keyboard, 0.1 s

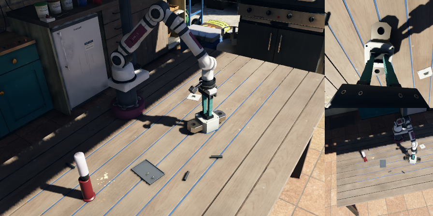R 166 783 1122, 3 100 1, -50 1 87, 26. Camera 860, -2 56 83, 100 4 0

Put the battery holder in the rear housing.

> d1 z8
